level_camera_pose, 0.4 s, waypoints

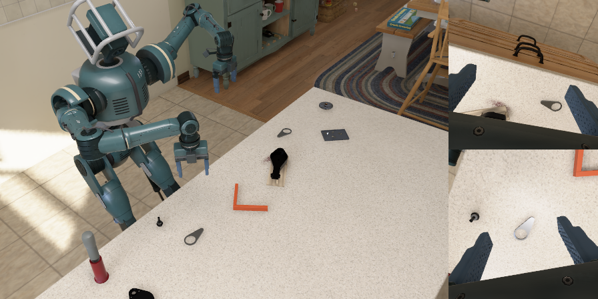R -145 978 1152, 1 100 1, 100 -1 9, 81. L -30 924 1673, 0 100 0, 60 0 80, 110. Base. Camera 1199, -2 61 79, 100 4 0
R464744538501600501600499509081 L492731668500600500560500580110 B500500500

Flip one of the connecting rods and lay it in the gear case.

R462759527502600502597499477071
